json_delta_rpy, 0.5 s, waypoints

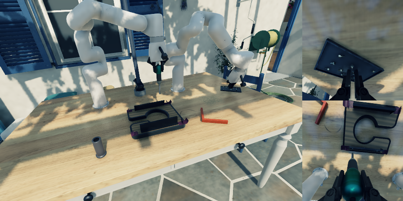R 289 82 279, 0 0 -100, 6 -100 0, 36. L 263 703 42, -34 4 -94, -13 -99 0, 8. Camera 1072 -183 487, -86 22 -46, 29 95 -8

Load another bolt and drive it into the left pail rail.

{"right": {"position": {"x": 0.0, "y": 0.1, "z": 1.0}, "grip": 0.00}, "left": {"position": {"x": -1.9, "y": 0.6, "z": -4.2}, "rotation": {"roll": 0.1, "pitch": 0.4, "yaw": -0.5}, "grip": 0.10}}
